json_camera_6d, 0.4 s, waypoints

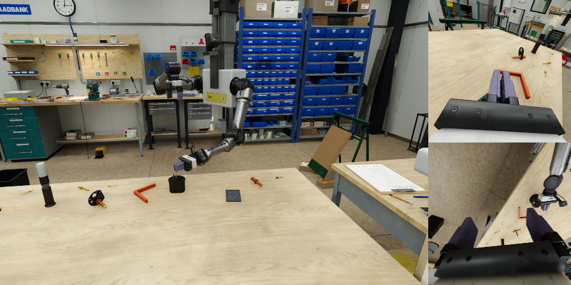R -248 -286 1560, 1 95 31, 73 21 -65, 94. L -202 133 1336, -72 29 -63, -70 -23 68, 4. Base. Camera 689, -1 -95 -32
{"right": {"position": [-0.248, -0.286, 1.560], "rotation": [0.683, -0.233, 0.692, 0.731, 0.210, -0.650], "gripper": 0.094}, "left": {"position": [-0.202, 0.133, 1.336], "rotation": [-0.052, -0.929, -0.365, -0.696, -0.228, 0.681], "gripper": 0.004}, "base": [0.000, 0.000, 0.000]}

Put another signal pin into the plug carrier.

{"right": {"position": [-0.247, -0.285, 1.560], "rotation": [0.683, -0.234, 0.692, 0.731, 0.209, -0.650], "gripper": 0.094}, "left": {"position": [-0.202, 0.143, 1.339], "rotation": [-0.054, -0.929, -0.367, -0.695, -0.229, 0.682], "gripper": 0.000}, "base": [0.000, 0.000, 0.000]}
